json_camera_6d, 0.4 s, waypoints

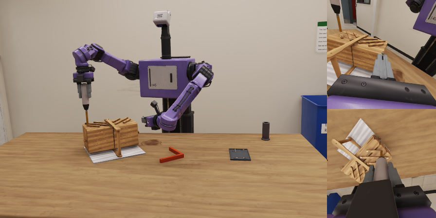R -412 -70 1578, 3 98 21, -99 0 15, 35. L -99 56 1564, -58 0 81, 80 -16 58, 2. Base. Camera 1324, -4 -98 -21
{"right": {"position": [-0.412, -0.070, 1.578], "rotation": [-0.147, 0.211, -0.966, -0.989, -0.002, 0.150], "gripper": 0.035}, "left": {"position": [-0.099, 0.056, 1.564], "rotation": [-0.125, -0.988, -0.094, 0.802, -0.156, 0.577], "gripper": 0.002}, "base": [0.000, 0.000, 0.000]}

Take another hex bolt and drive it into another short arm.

{"right": {"position": [-0.413, -0.066, 1.578], "rotation": [-0.147, 0.214, -0.966, -0.989, 0.004, 0.151], "gripper": 0.001}, "left": {"position": [-0.099, 0.057, 1.563], "rotation": [-0.126, -0.988, -0.094, 0.802, -0.157, 0.576], "gripper": 0.000}, "base": [0.000, 0.000, 0.000]}
